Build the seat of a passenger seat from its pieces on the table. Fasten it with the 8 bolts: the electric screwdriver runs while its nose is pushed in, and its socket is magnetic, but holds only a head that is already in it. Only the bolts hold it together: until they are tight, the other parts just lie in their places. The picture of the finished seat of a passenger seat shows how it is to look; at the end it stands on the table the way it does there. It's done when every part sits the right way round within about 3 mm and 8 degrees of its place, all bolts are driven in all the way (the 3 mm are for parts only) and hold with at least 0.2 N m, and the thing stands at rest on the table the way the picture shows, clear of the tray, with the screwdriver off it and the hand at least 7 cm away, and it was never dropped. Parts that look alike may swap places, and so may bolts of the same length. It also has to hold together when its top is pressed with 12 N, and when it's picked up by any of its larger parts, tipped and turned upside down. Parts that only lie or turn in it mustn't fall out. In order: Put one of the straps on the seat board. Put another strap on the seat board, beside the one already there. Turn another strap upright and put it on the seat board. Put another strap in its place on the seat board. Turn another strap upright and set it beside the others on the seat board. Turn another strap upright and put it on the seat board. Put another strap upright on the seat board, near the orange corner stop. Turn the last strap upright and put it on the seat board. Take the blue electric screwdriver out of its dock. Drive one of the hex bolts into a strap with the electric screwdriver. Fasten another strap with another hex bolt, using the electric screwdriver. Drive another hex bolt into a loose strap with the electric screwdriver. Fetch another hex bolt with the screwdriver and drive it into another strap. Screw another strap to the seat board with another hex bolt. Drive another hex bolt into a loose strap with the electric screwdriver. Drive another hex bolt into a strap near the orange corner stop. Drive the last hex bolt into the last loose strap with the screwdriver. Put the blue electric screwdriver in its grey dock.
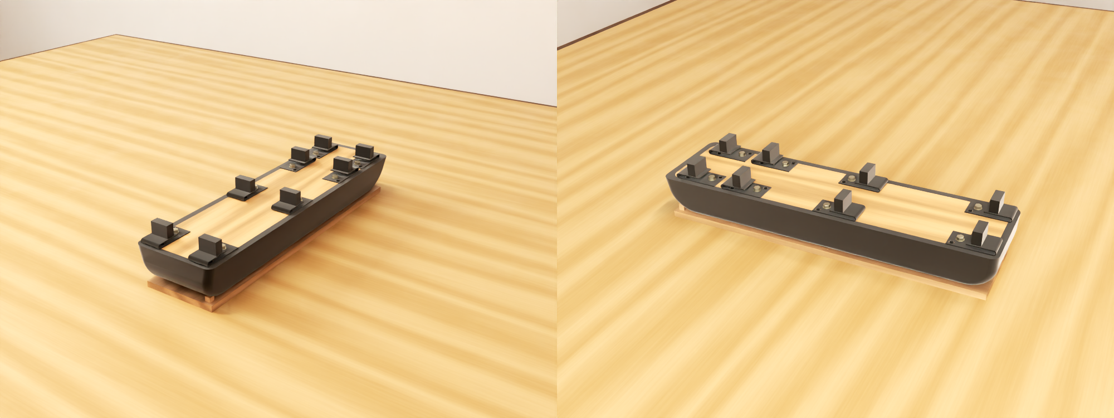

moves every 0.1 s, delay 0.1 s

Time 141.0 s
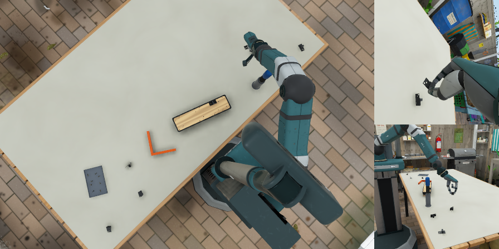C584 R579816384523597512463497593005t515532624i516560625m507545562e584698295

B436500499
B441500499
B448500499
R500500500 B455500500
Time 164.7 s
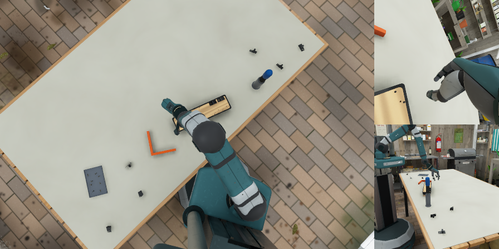C584 R483826310515596524417499556017t515524625i515570625m507543574e517691261

R488498479505490499500
R484497472506487498500t501504499
R481495467507485498500t501508498i500495499m500500498
R480495464507484498500t501510498i501492499m500500497
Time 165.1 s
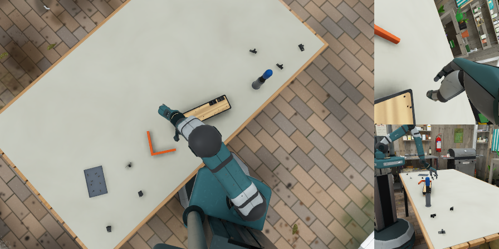C584 R478825302513594532410498544016t515525625i516569625m507543574e514690257

R479497464507484498500t501509498i501492498m500500497
R478499465508484499500t500505499m500500497
R477501465508484499500t499494502i499504502m499500502
R477503464508483499500t499495502i499504502
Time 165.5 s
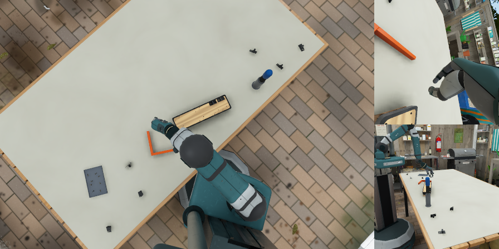C584 R469823288507589545402496522002t516535622i517561623m507543571e507689250

R478503464508484499500t499493502i499504502m500500502
R479504464508484500500t500497501m500501502
R479505464508484500500t500498500
R479505465508484500500t500501500i499499500
